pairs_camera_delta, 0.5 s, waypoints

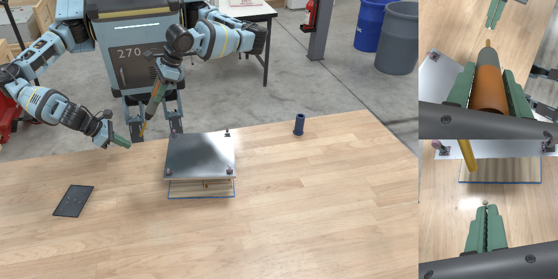R -297 17 1196, 70 43 57, 26 60 -76, 2. L -178 -148 1115, -42 78 46, -35 -61 71, 34. Base. Camera 927, -4 -78 -62

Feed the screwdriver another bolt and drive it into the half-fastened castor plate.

R: position x=+2 y=-4 z=-1 rotation rx=+0.0 ry=+0.0 rz=-0.2 grip=-2 | L: position x=-14 y=+10 z=+1 rotation rx=-0.7 ry=-1.0 rz=+1.3 grip=-34 | base forward=+0 left=+0 turn_left=+0.0
